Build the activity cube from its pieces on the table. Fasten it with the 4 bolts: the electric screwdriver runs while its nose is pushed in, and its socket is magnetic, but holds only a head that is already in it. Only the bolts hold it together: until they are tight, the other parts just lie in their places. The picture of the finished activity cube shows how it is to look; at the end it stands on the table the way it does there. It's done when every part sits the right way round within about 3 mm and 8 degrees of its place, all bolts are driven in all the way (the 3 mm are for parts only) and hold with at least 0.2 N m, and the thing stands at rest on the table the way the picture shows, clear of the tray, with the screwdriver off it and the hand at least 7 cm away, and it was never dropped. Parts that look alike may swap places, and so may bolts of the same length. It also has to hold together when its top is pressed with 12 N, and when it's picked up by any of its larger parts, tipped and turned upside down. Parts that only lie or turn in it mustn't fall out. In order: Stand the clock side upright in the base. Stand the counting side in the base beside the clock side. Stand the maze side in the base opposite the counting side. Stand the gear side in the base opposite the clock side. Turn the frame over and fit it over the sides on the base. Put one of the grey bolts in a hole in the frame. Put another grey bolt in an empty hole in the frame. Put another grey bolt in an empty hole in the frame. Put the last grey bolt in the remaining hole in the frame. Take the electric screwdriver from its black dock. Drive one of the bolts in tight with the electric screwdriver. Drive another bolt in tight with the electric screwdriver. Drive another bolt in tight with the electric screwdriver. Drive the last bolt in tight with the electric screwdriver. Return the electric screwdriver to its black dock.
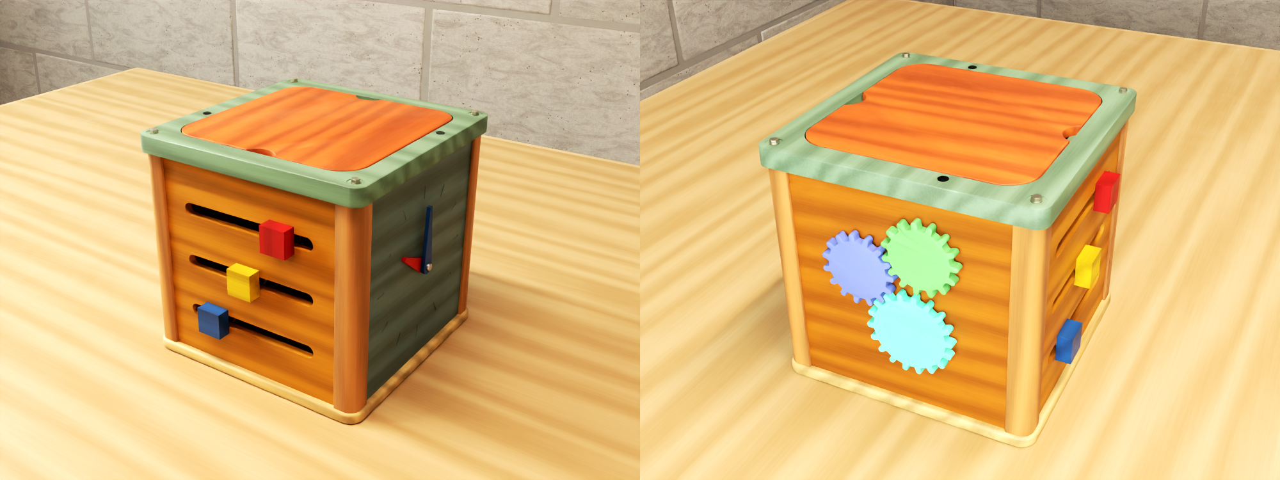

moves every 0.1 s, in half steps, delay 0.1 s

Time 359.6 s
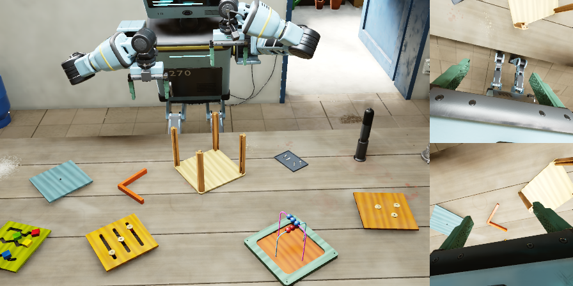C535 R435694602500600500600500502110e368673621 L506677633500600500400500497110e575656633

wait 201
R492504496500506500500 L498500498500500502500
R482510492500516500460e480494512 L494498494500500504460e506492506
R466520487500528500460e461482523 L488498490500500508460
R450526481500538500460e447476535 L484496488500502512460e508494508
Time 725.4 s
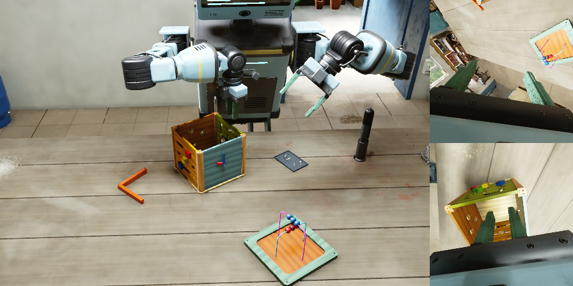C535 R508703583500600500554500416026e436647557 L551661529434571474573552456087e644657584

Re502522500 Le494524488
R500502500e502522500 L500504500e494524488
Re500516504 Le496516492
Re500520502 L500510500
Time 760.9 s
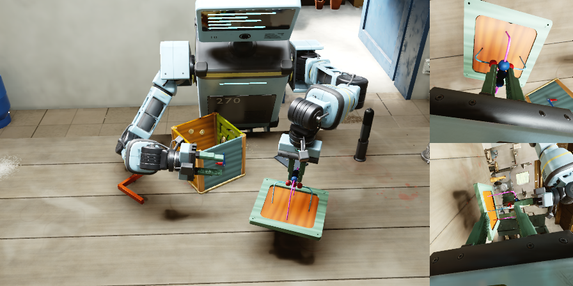C535 R499709518599511495511401499046e415735584 L551704497496600500407496537017e599665556

L501462532496560504500e528484511
Re500508498 L503474534500560504500
L503462532496560504500e524484512
L503472534496560502500
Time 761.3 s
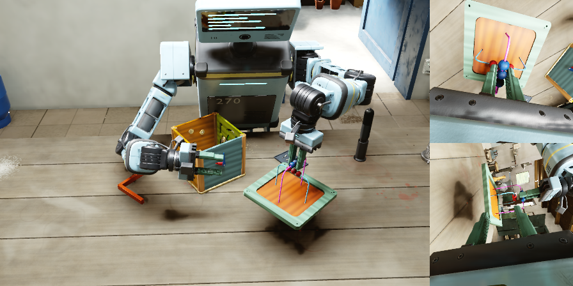C535 R499708518599511495511401500046e415736584 L552697504493600500434495575017e605663558

L503464532496560504500
L503468532496560504500
L503474532496556502500e520492508
L503476528496550502500e520482512
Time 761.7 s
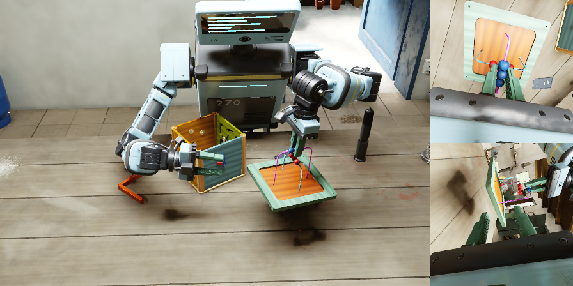C535 R499708518599511495511401500046e415737583 L552691510491600500470497595017e610662560

L504480524496542502500e518476514
L502488516498528502500
L500486510498516502500
hold
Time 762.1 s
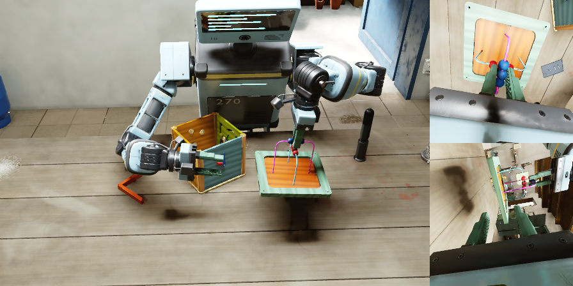C535 R499708518599511495511401500046e415736584 L553687516490599500502500600017e614659562

hold
L500498500
hold
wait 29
Re488492498
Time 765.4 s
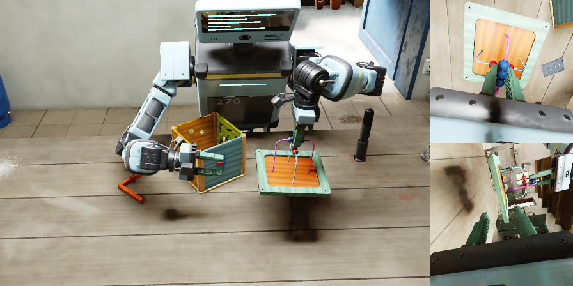C535 R499708518599511495511401500046e415736584 L553687516490599500503500600017e614659562

Re470476497
Re462464497
Re462460497
Re464458495
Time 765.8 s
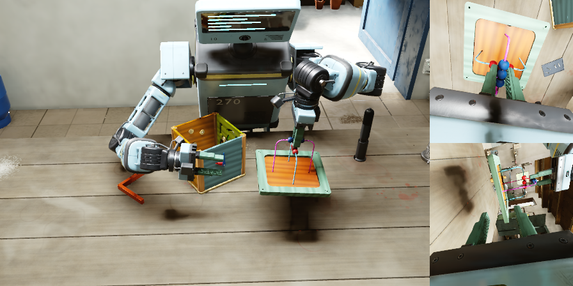C535 R499708518599511495511401500046e410732583 L553687516489599500503500600017e614659562

Re468458495
Re472460495
Re480472496
hold
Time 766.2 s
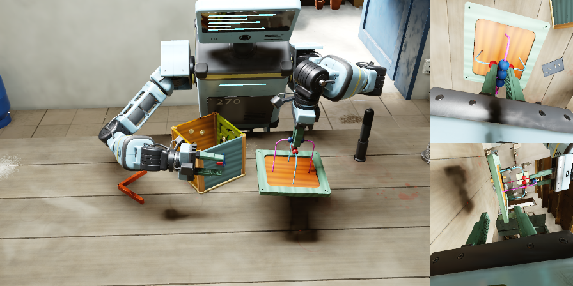C535 R499708518599511495511401500046e403723583 L553687516490599500503500600017e614659562

hold
hold
hold
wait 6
R506502500
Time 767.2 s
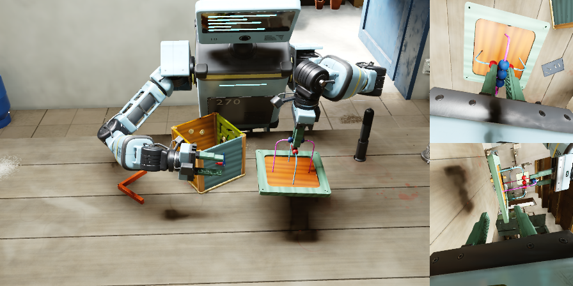C535 R499708518599511495511401500046e402721582 L553687516490599500503500600017e614659562

R516504498500498498500
R532506499500498496500
R546508497500498496500
R558512495500498496500
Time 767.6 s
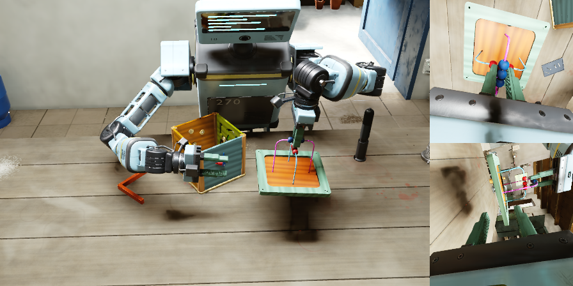C535 R504709518600509496509400500046e404723581 L553687516490599500503500600017e614659562

R562512495500498494500
R562510497
R562508497500498498500e538506477
R556506497
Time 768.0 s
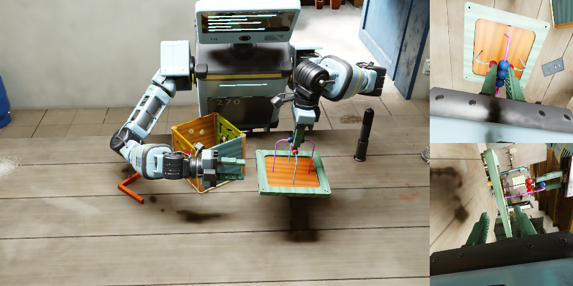C535 R518712517600506498506400500046e413727576 L553687516490599500503500600017e614659562

R550506499
R540504501
R530500499
R518500498
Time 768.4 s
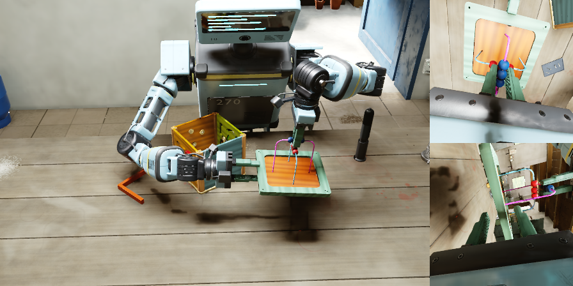C535 R528713517600505498505400500046e420727572 L553687516490599500503500600017e614659562

R510500500
hold
hold
R500500500500500498460
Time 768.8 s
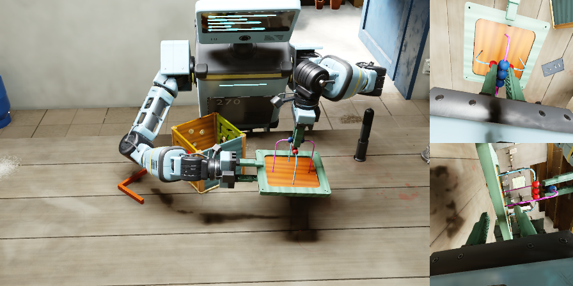C535 R530712517600505498505400500046e422727571 L553687516490599500503500600017e614659562

R500500500500500498460
R500500500500500500460
R498500500500500500471
R498500500
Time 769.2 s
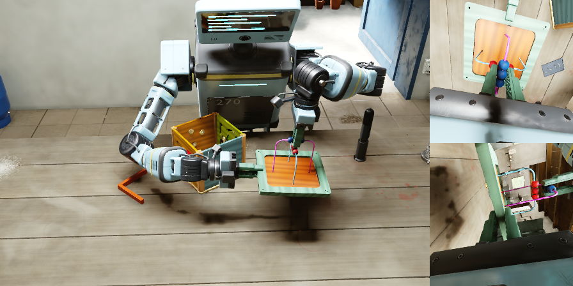C535 R530712516600505498505400500014e422728571 L553687516489599500503500600017e614659562

hold
L502498500
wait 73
L500498500500502500516
hold
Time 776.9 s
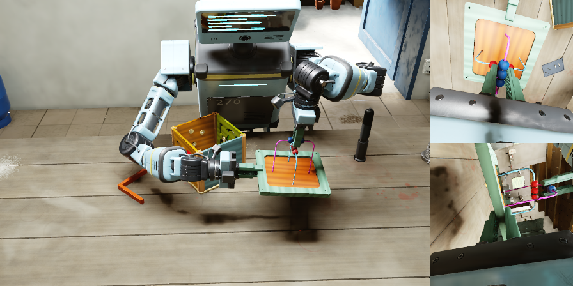C535 R530712516600505498505400500014e422728571 L553687516489599500503500600017e614659562

R500500500500500500500
hold
hold
L500498502
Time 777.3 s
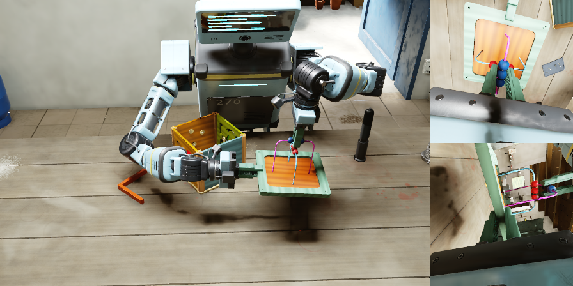C535 R530713516600505498505400500014e422728571 L553687516489599500504501600021e614659562

hold
R500496502
L500500500
L500496500
L500490500
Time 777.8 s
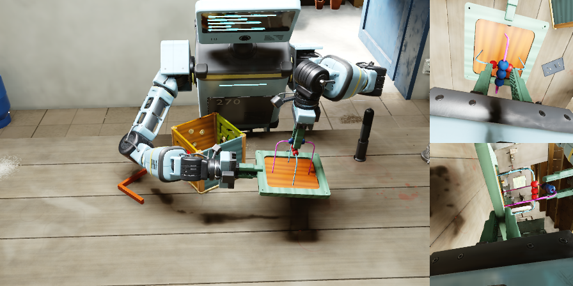C535 R530713517600506498506400500014e422727571 L553687516489599500504500600033e614659562

L502482502e496484504
L506472502
L512460500e498466510
L520454498
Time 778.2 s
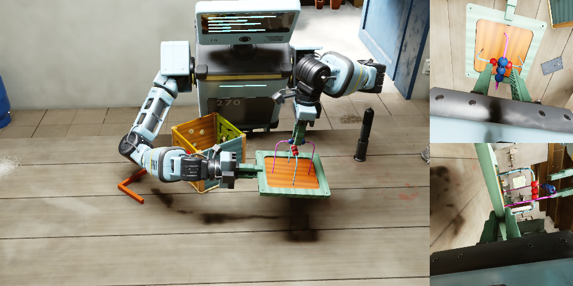C535 R530713517600506498506400500014e422728571 L554683516489599500504500600033e614657563

R500498500500500498500 L534456499e508470516
R502500500500500502500 L548464501
R502494496500500506500 L562466503
R502490494500498512500 L572472503e536482527
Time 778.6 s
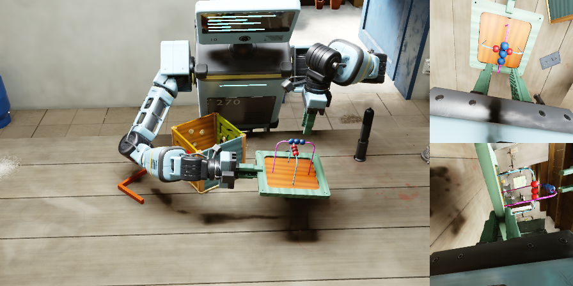C535 R530713516600507498507400500014e422727571 L561674516489599500504500600033e616650566

R504492492502498520500 L576484501e539482531
R506488488500498526500 L572492501
R506486484499498532500 L564500501
R504486482501498536500 L550502499
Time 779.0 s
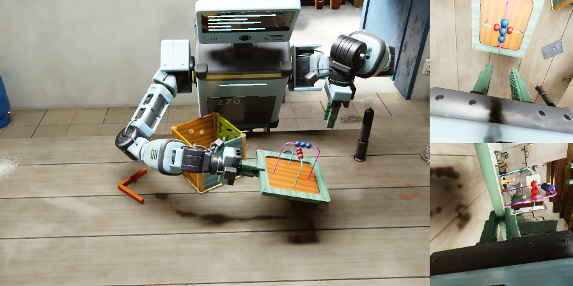C535 R531711515597523499523403500014e421717565 L576669517489599500504500600033e624648572

R504484482499498538500 L534502501
R502482482499498540500e527416466 L520500500
R500480482499498542500 L510500500
R502480480499498542500
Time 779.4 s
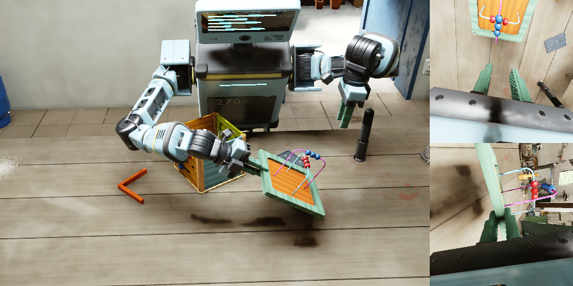C535 R532708511585552501552415500014e426699557 L585670516489599500504500600033e628650574

R502482480499498542500
R502480480499498540500
R500480480501502542500
R498480480503508540500
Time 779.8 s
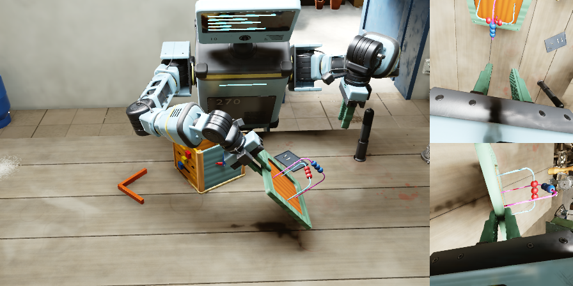C535 R532705506563578503578437501014e439681551 L585670516489599500504500600033e628650574

R496480484507518534500
R496484488513528528500
R496486490518538524500
R496490494522548518500
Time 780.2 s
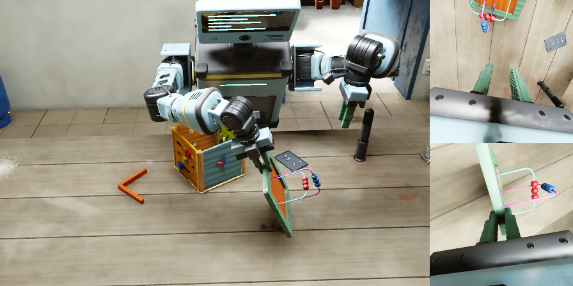C535 R531701503539592503592462487014e454669551 L585670516489599500504500600033e628650574

R496494500524558510500
R494496504526566504500
R494498504526568502500
R496498504526570504500
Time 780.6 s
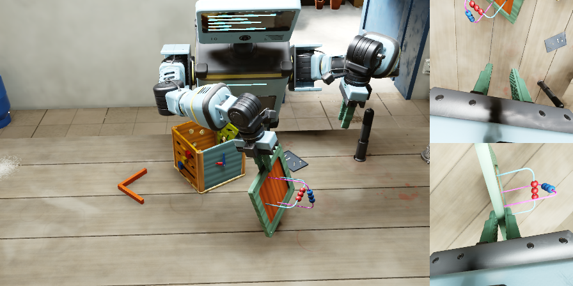C535 R530700502531595506579478443014e459666551 L585670516489599500504500600033e628650574

R496498504526570504500
R496498506526570504500
R494498506526570506500e492488502
R496498506526570506500
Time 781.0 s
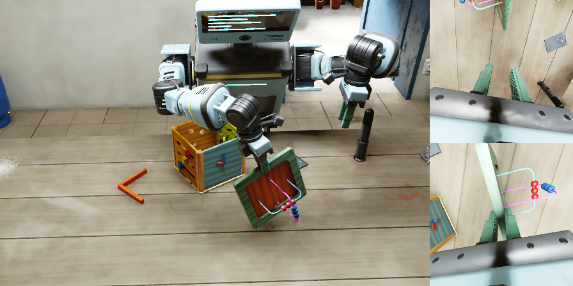C535 R529700503531595508539495408014e458665551 L585670516489599500504500600033e628650574

R496498504524570506500
R494504504526572508500
R494496504524572508500
R496498506524570508500
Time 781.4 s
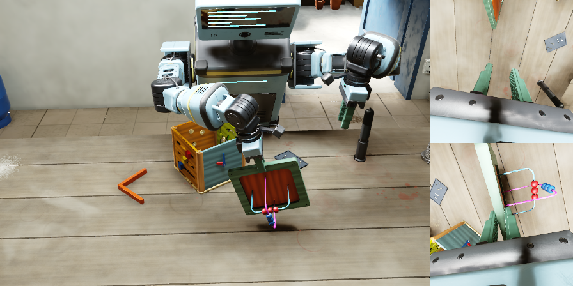C535 R528700504530595510485515402014e457663552 L585670516489599500504500600033e629649575

R496496506526568508500
R494496508526564506500
R494494510524556502500
R492490514524546496500e476496502
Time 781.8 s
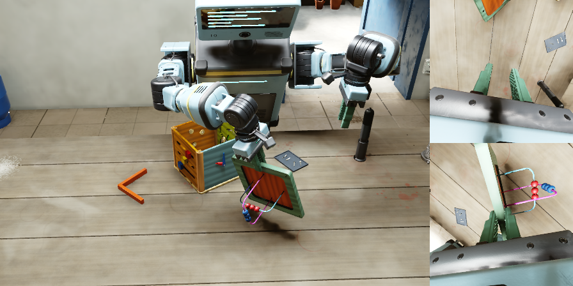C535 R527700506530595513438529427014e457662552 L585670516489599500504500600033e629648575

R492484518526534488500
R490482522526524480500
R489476528525514472500
R487478532523506468500
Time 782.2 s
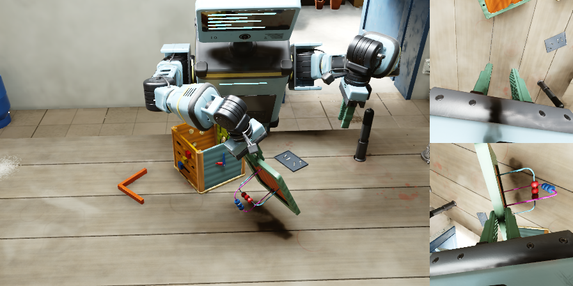C535 R525697509541589521424546454014e450663552 L585670516489599500504501600033e628649574

R487472534523500464500
R487472534523498460500
R485472532523496460500
R485472530523496460500
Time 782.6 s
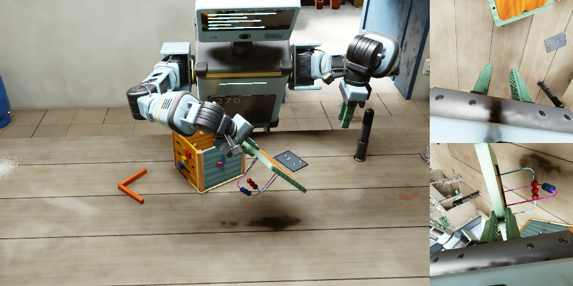C535 R523692517563570534439571466014e437671552 L585670516489599500504500600033e628649574

R485470530523498460500
R485472532523498460500
R485470532523498460500
R485470530523498462500e466546513
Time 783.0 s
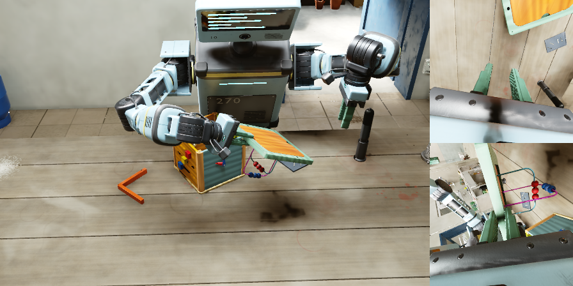C535 R520686523579542545464591479014e427682555 L585670516489599500504500600033e628649574

R485472528521496466500
R488474524519498470500
R490476520516498474500
R490484516512498480500
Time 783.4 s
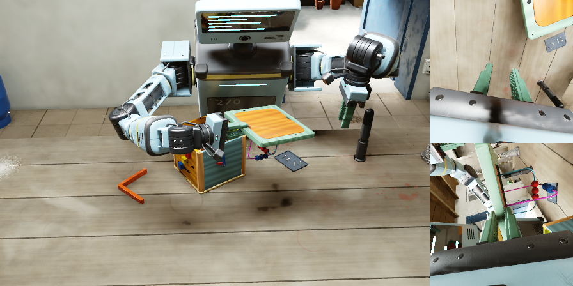C535 R517681529585517550486599491014e421692558 L585670516489599500504500600033e628650574

R494490510508500486500
R496492506506500490500 L500500500
hold
R500498502
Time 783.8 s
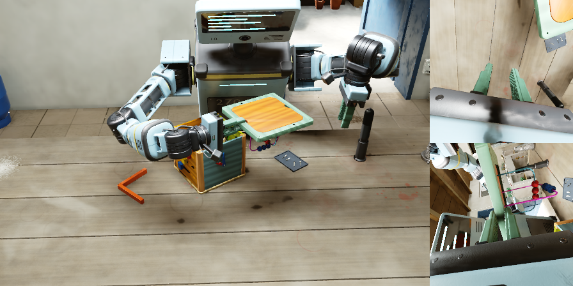C535 R515678532586501551499600500014e418696559 L585670516489599500504500600033e628650574

hold
hold
R500498500502500496500
hold
R500500500
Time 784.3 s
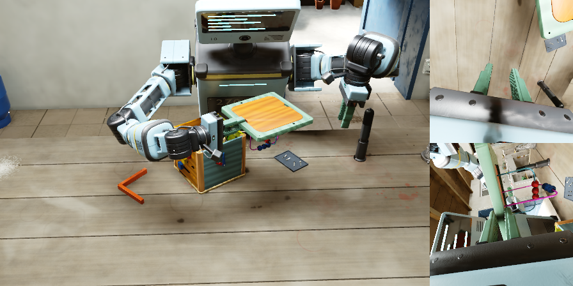C535 R515678532586500552499600500014e418697560 L585670516489599500504500600033e628650574

L500502500e500492502
R500500500
Re502488504 Le506488502
L500502500e508484502
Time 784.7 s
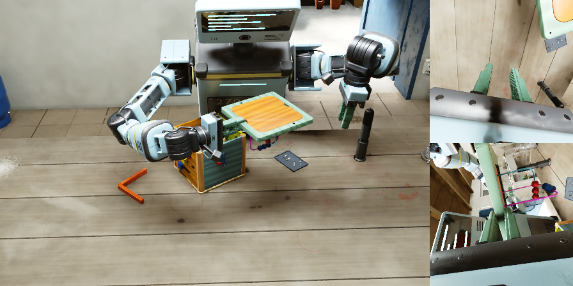C535 R515678532586500552500600500014e419697560 L585670516489599500504500600033e628649575

R500500500 Le508480504
Re504486508 Le508484504
Re506480508 L500502500e508480504
Re506476510 Le506476506
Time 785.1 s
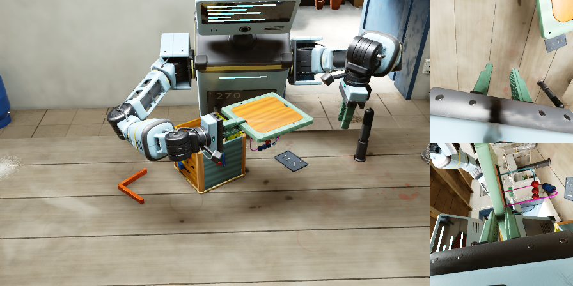C535 R515678532586500552500600500014e419693561 L585670516489599500504500600033e630645576

Re508476510 Le506474506
Re508474510 L500502500502500500500e506472508
Re510472510 Le504472508
Re512474512 Le504474508
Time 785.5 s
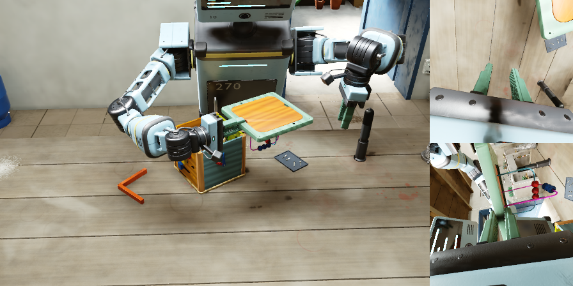C535 R515678532586500552500600500014e420686563 L585670516489599500504500600033e631639577

Re514474512 Le502472510
Re514476510 L500500500e502474510
R500498500e512478510 Le500478508
L500498500
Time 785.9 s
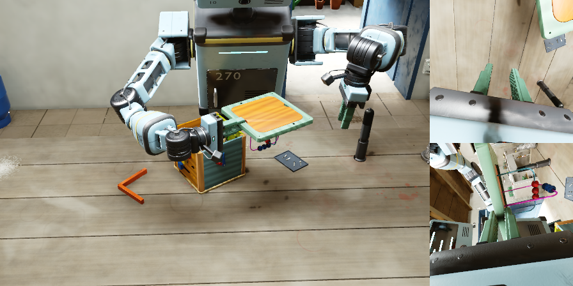C535 R515678532586500552500600500014e423680566 L585670516489599501504500600033e631633579

R500496502e510486506 L500496502e500486506
R500498502 L500498502
hold
hold
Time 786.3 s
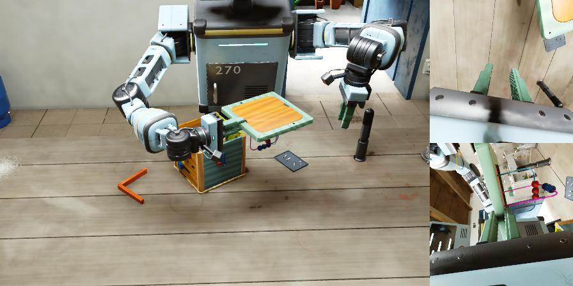C535 R515677532586500552500600500014e424676567 L585669516489599500504500600033e631630580

hold
L500494500498500500500
hold
hold
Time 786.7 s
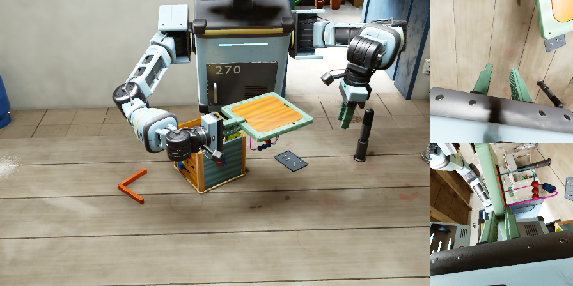C535 R515678532586500552500600500014e424677567 L585670516489599501504500600033e631630580

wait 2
B499499500
B496495500
B492489500
B488484500
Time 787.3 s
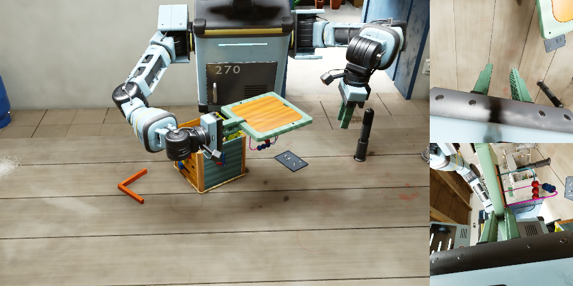C535 R514678533586500552499600500014e424677568 L584670517489599501504500600033e630630581

B484479500
B481474501
B478471501
B476468501
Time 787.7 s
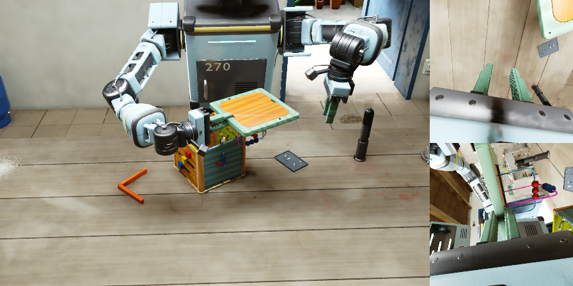C535 R504678540585500552500600500014e415677574 L574670525489599500504500600033e621630587

B474466500
B474465500
B473465501
B473465501
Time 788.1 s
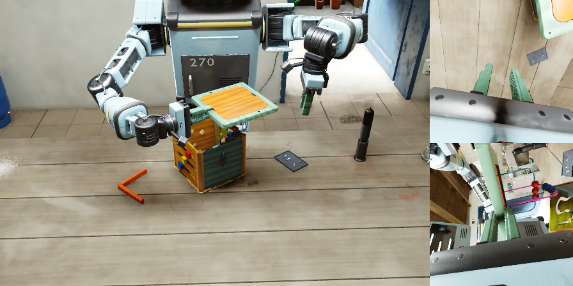C535 R488678551585500552500600500014e400677585 L558670536490599500504500600033e607630598

B474466500
B477468500
B479471501
B481475501
